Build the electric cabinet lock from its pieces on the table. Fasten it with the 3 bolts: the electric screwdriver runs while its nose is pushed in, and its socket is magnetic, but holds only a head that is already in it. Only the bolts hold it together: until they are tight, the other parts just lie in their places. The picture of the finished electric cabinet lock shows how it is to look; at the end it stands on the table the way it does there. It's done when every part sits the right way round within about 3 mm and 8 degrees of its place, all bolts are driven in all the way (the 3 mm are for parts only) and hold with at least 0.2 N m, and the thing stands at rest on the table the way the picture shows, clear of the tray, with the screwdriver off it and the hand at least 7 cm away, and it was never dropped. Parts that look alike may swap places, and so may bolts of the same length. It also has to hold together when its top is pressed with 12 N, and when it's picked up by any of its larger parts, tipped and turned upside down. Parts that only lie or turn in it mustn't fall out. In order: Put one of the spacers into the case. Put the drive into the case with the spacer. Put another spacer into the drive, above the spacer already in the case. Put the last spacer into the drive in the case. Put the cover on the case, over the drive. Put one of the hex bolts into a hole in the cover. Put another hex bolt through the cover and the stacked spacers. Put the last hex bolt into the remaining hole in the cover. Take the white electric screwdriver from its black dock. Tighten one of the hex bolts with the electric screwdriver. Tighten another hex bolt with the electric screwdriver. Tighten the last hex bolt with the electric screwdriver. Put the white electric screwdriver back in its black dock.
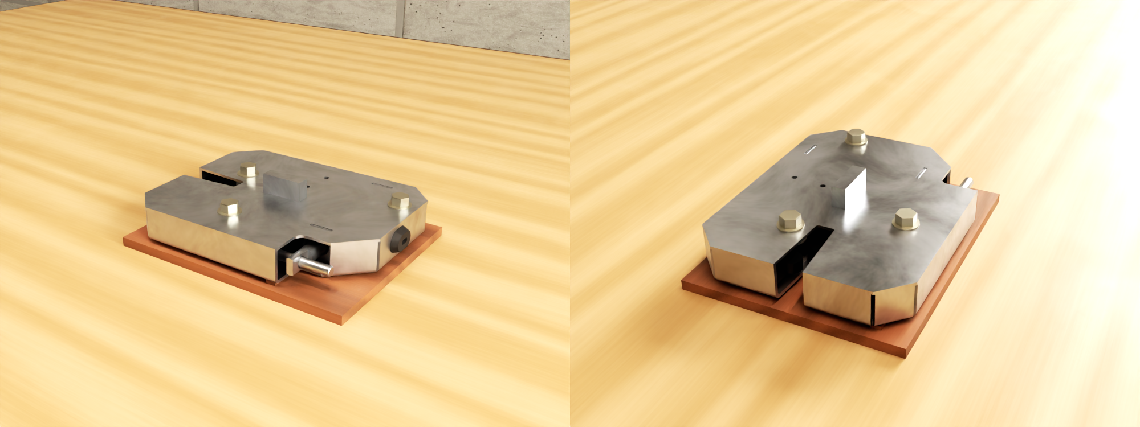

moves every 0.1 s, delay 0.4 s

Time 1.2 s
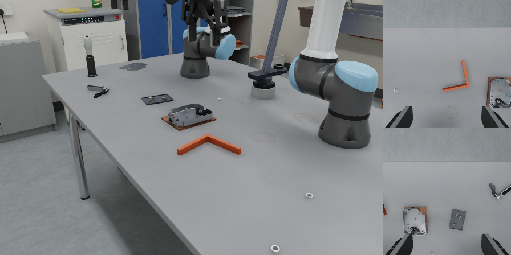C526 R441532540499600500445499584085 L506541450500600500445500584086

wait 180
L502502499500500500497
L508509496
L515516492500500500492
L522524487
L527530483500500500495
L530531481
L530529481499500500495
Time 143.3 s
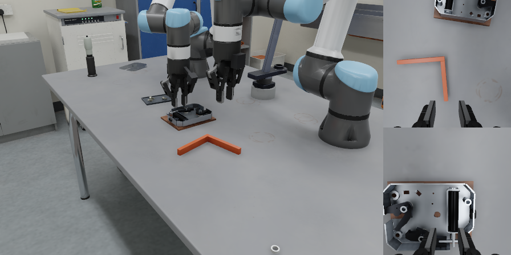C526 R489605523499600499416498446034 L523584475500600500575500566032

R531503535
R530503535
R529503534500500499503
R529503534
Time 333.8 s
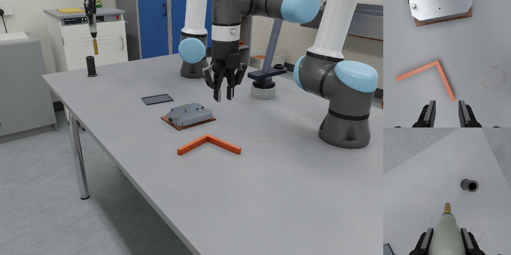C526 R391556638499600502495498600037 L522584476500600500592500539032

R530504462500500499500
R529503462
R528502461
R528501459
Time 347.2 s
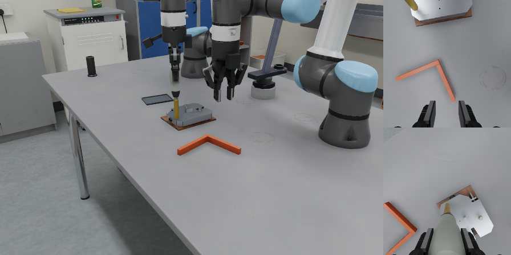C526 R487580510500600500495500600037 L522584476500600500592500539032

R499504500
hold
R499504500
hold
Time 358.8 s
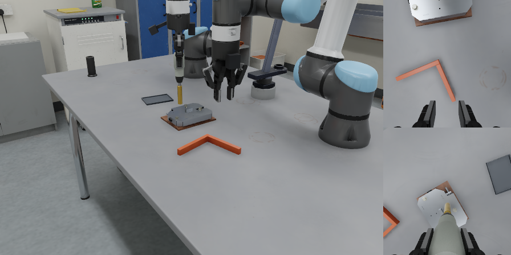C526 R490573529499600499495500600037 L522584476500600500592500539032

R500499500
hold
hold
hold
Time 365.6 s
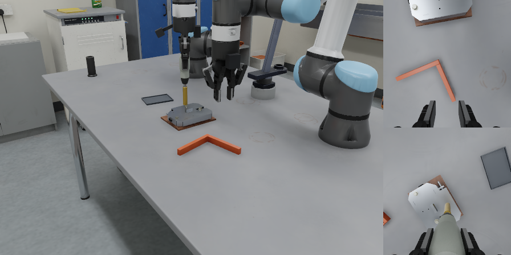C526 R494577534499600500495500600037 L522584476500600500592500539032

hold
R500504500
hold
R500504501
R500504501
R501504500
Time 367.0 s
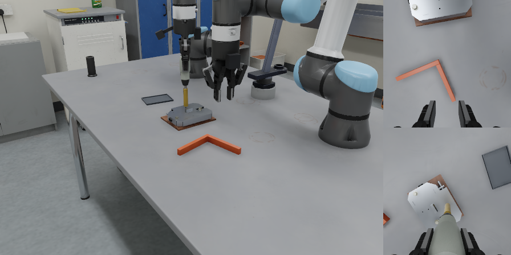C526 R494578534499600500495500600036 L522584476500600500592500539032

hold
hold
R499504500
hold
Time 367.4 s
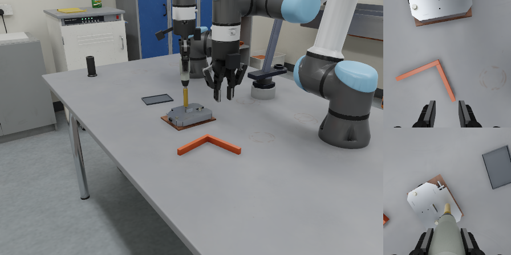C526 R494579534499600500495500600036 L522584476500600500592500539032

hold
R500504500
hold
hold
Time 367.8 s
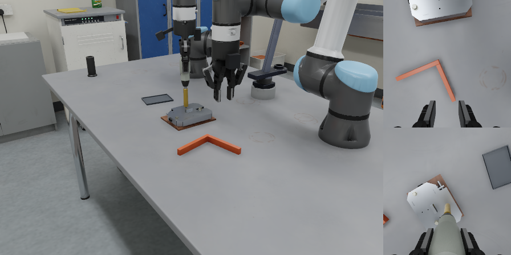C526 R494579534499600500495500600036 L522584476500600500592500539032

R499504501
hold
R499504500
hold
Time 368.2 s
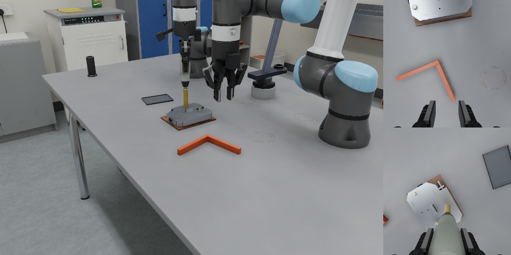C526 R494579534499600500495500600036 L522584476500600500592500539032

hold
R500504500
hold
hold
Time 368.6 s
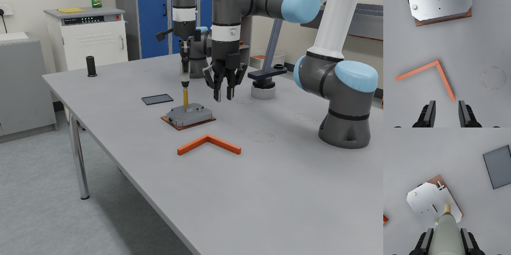C526 R494580534499600500495500600036 L522584476500600500592500539032

R499504501
hold
R499504500
hold
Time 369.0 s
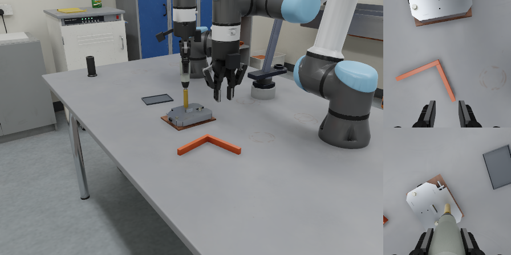C526 R494580534499600500495500600036 L522584476500600500592500539032

hold
hold
R500504500
hold
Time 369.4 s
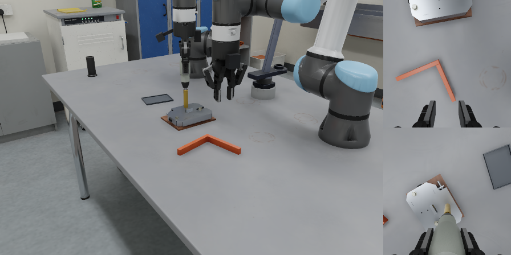C526 R494580534499600500495500600036 L522584476500600500592500539032

hold
hold
hold
hold
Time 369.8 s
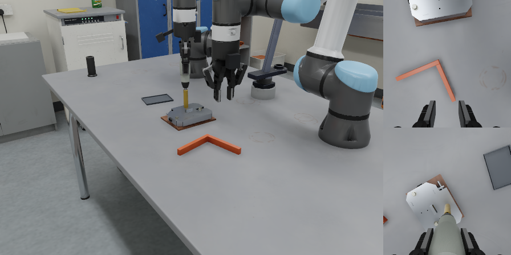C526 R494580534499600500495500600037 L522584476500600500592500539032

hold
hold
R499500500
R499496501
R499494501
R500494500
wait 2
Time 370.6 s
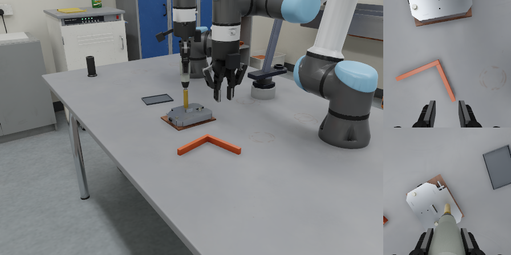C526 R494580534499600500495500600037 L522584476500600500592500539032

R500498500
hold
R500499500
hold
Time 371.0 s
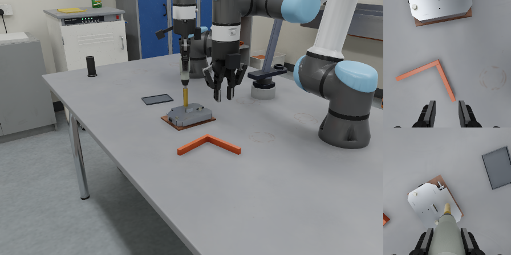C526 R494578534499600500495500600037 L522584476500600500592500539032

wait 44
R502494498
R505486495
R512486490
R518493485499500500500
R518499485
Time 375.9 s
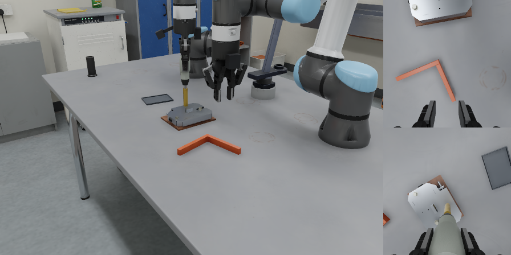C526 R494578534499600500495500600037 L522584476500600500592500539032

R514499488
R508499493
R503499498
hold
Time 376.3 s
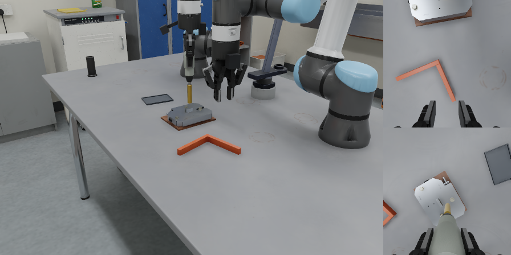C526 R499574530498600499495500600037 L522584476500600500592500539032

hold
hold
hold
hold
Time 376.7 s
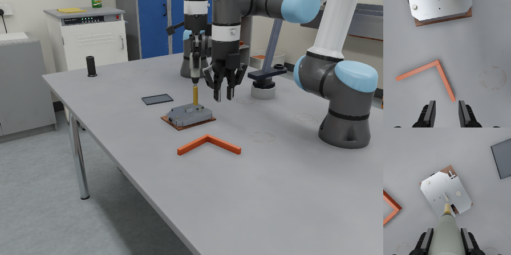C526 R503574526498600499495501600037 L522584476500600500592500539032

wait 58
R505501501
R511504502
R511506502
R507506502
R503505501
R501505500
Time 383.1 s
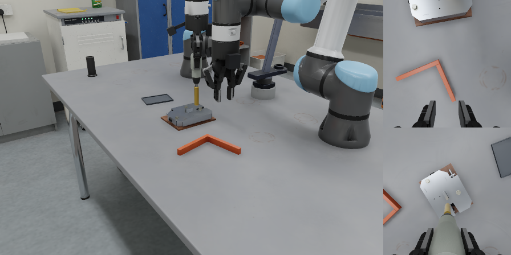C526 R505574526499600499495501600037 L522584476500600500592500539032

hold
hold
hold
hold
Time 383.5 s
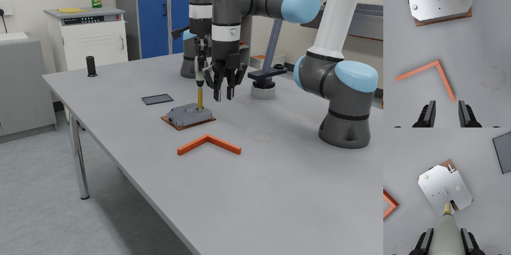C526 R507577527498600498495501600037 L522584476500600500592500539032

hold
R500504500
hold
R500504500
hold
R500502500
R500503500
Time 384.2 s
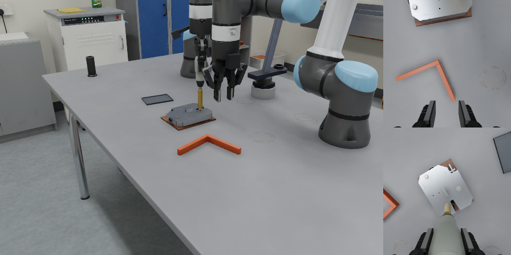C526 R507577527499600499495501600037 L522584476500600500592500539032

R500504500500500499500
hold
R500504500
hold
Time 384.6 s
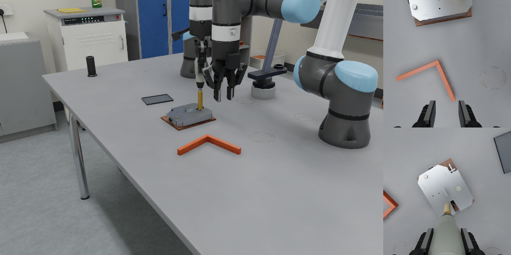C526 R507578527498600499495501600037 L522584476500600500592500539032

R500504500
hold
R500504501
R500505501
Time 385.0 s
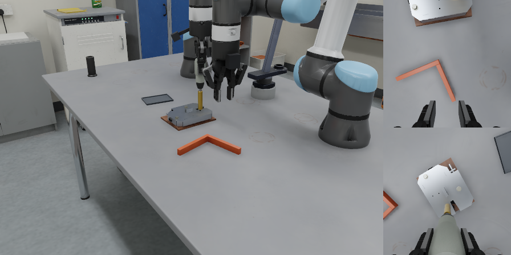C526 R507579527499600499495501600037 L522584476500600500592500539032

hold
hold
hold
R501504500
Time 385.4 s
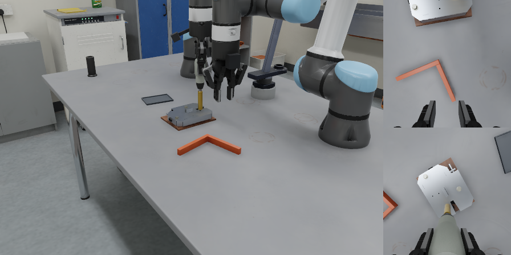C526 R507579527499600499495501600037 L522584476500600500592500539032

R501505500
hold
hold
R500504500
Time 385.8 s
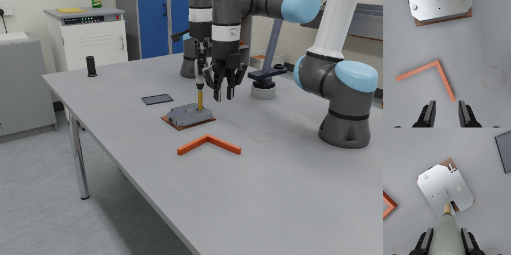C526 R507579527499600499495501600037 L522584476500600500592500539032

hold
hold
R500505500
hold
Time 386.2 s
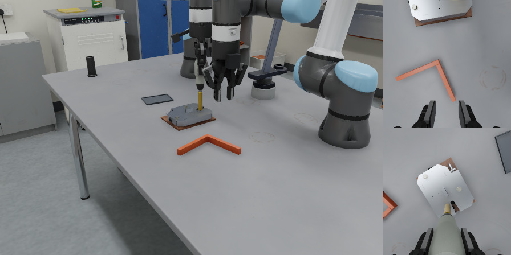C526 R507580527499600499495501600037 L522584476500600500592500539032

hold
hold
hold
hold
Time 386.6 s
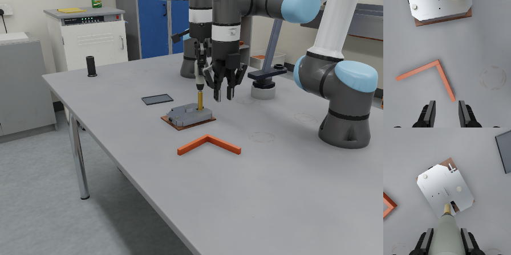C526 R507580527499600499495501600037 L522584476500600500592500539032

R500504501
R500505501
hold
hold
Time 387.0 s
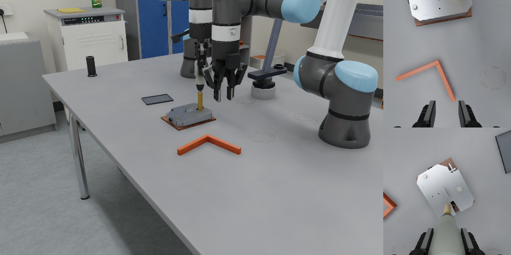C526 R507580527499600499495501600037 L522584476500600500592500539032

R500504500
hold
hold
hold
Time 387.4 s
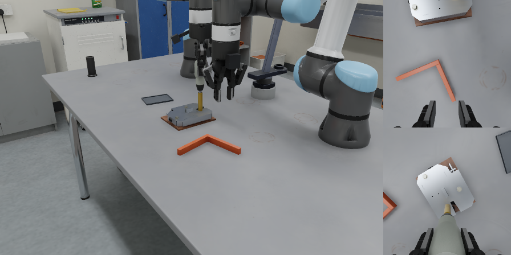C526 R507580527499600499495501600037 L522584476500600500592500539032

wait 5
R500502500
R500498500
R500495500
R500494501
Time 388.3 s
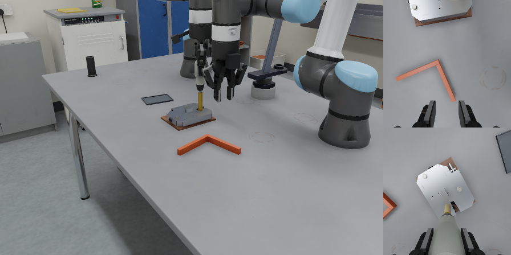C526 R507580527499600499495501600037 L522584476500600500592500539032

R500493500
R500495500
hold
hold
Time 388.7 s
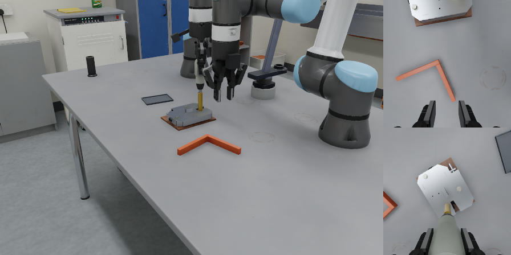C526 R507579527499600499495501600037 L522584476500600500592500539032

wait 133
R500497500
R500487500
R500475501
R499464503
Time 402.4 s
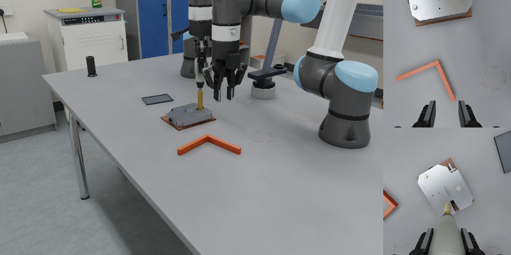C526 R507578527499600499495501600037 L522584476500600500592500539032

R495458506
R486461513
R477467521
R470479528
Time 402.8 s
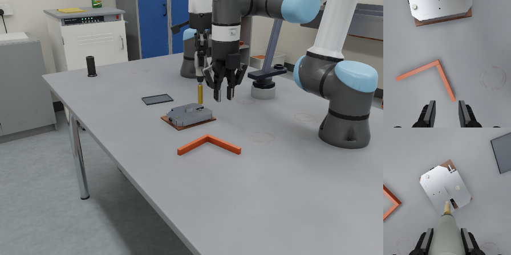C526 R507571527499600499495501600037 L522584476500600500592500539032

R468490532
R466497534501500501500
R465499534
R465500534
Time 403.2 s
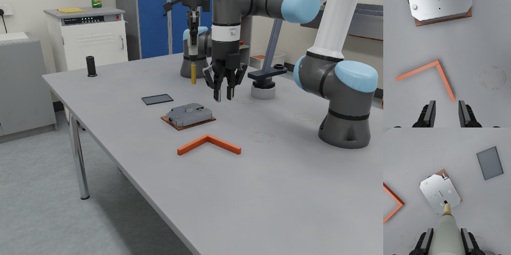C526 R500555534499600498495502600037 L522584476500600500592500539032

R466501534
R465500535
R464499536
R466499534
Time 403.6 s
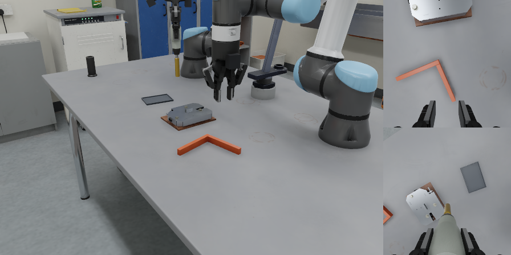C526 R485554549499600499495501600037 L522584476500600500592500539032

R467500534
R467499535
R466499536
R465499536
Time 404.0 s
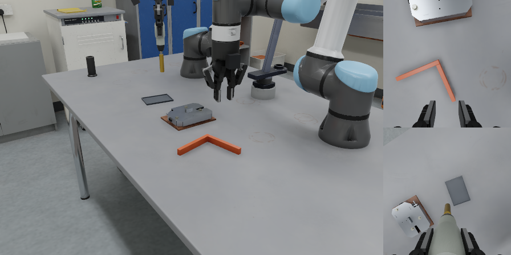C526 R470554565499600499495501600037 L522584476500600500592500539032

R465500535501500501500
R465500533
R465499532
R465498533
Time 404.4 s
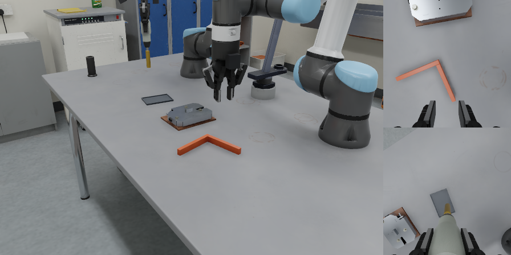C526 R455554581499600499495501600037 L522584476500600500592500539032

R466498534
R465498534
R463499534501500501500
R464499534
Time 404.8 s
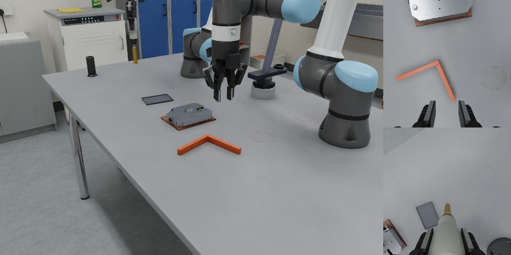C526 R440554595499600499495501600037 L522584476500600500592500539032

R465500534
R465501534
R465500534
R465500533
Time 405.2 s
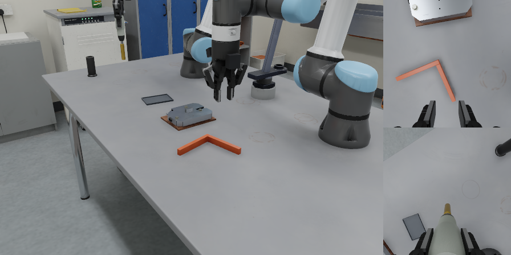C526 R425554611499600499495501600037 L522584476500600500592500539032

R465499533
R466498533
R466498534500500501500
R466499535
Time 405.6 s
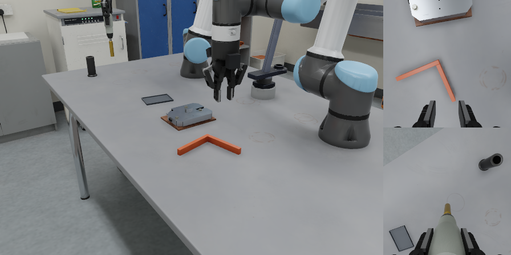C526 R410554626499600499495501600037 L522584476500600500592500539032

R466499535501500501500
R466499535
R466499534
R472504528
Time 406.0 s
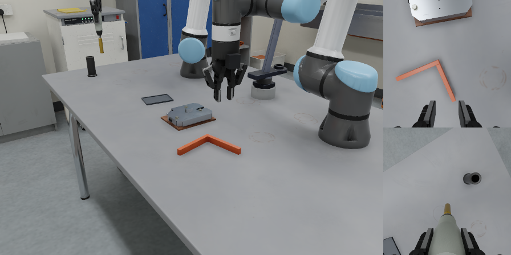C526 R394554641498600499495501600037 L522584476500600500592500539032

R478510521
R488513511
R497513503500500501500
R500508500
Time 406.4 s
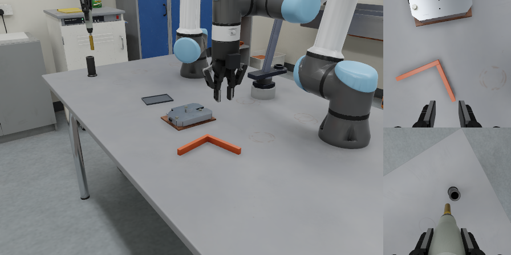C526 R380554656498600500495500600037 L522584476500600500592500539032

hold
hold
hold
hold
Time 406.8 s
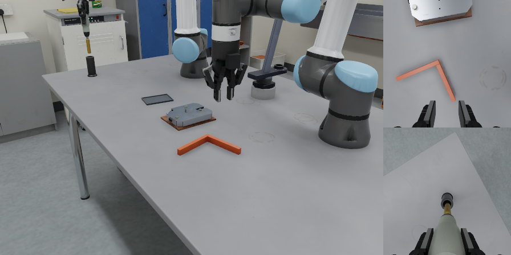C526 R376559661498600500495500600037 L522584476500600500592500539032

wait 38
R500504499
R500513498
R500522498
R500526499
R500527500
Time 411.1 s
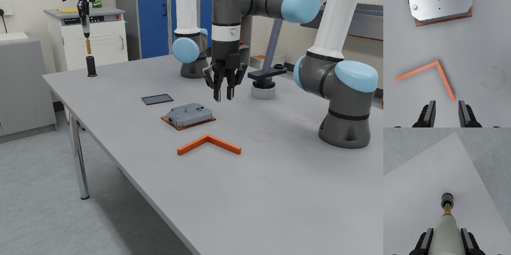C526 R376560660497600500495500600037 L522584476500600500592500539032

R500526500
R500523500
R500518501
R500513501
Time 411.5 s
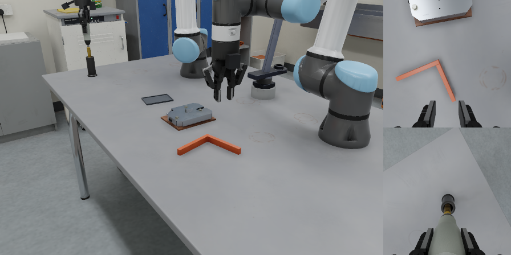C526 R375570660498600500495500600037 L522584476500600500592500539032

R500510500
R500508500
R500507500
R501508500
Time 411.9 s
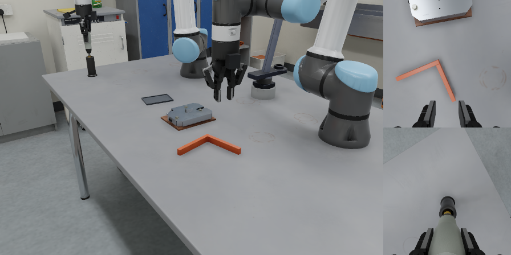C526 R375579660497600500495500600037 L522584476500600500592500539032

R500508500
R500506500
hold
hold
